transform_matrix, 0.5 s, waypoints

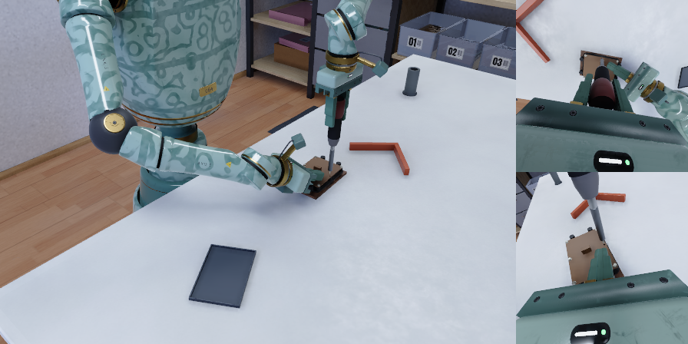R 491 27 800, 18 88 -44, 98 -20 0, 0. L 504 61 945, 0 0 -100, 0 -100 0, 34. Base. Camera 1022 -780 1446, -55 62 -55, 75 67 0
right matrix: 0.088 0.980 0.180 0.491 0.428 -0.200 0.881 0.027 0.900 0.000 -0.437 0.800; gripper: 0.000
left matrix: 1.000 0.000 -0.005 0.504 0.000 -1.000 -0.003 0.061 -0.005 0.003 -1.000 0.945; gripper: 0.034
base: 0.000 0.000 0.000

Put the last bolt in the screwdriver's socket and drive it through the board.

right matrix: 0.088 0.980 0.179 0.491 0.431 -0.200 0.880 0.027 0.898 0.000 -0.440 0.799
left matrix: 1.000 0.000 -0.004 0.504 0.000 -1.000 -0.003 0.062 -0.004 0.003 -1.000 0.936; gripper: 0.025
